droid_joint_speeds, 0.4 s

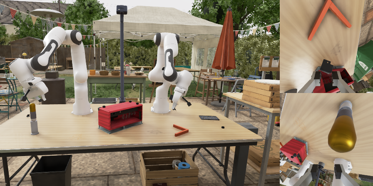R joints -78 4 46 132 17 68 -6, 460 -549 980, -13 46 -88, -59 -75 -30, 32. L joints 12 -4 -13 156 55 29 13, 469 346 912, 18 -41 -89, 87 -37 34, 21. Camera 1767 -81 1281, -97 14 -19, 13 99 2

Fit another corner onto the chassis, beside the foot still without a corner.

[-0.15, -0.21, -0.25, 0.18, -0.13, -0.16, -0.50, 0.60, 0.10, -0.32, 0.14, 0.22, 0.43, 0.17, 1.01, 0.75]
